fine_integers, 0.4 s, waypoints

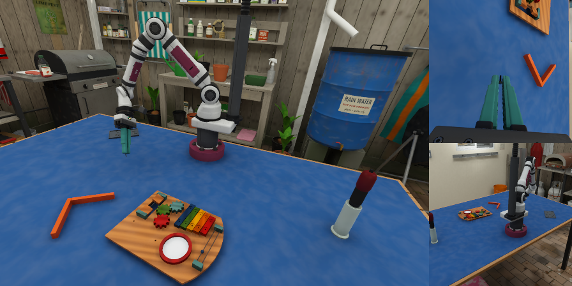R 265 -236 84, 53 37 -76, 84 -8 54, 6. Camera 786 292 485, -85 -28 -46, -34 94 7
26481,-23605,8421,19708,20336,10143,599

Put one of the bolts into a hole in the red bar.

31887,-15972,9029,13063,25148,8786,0
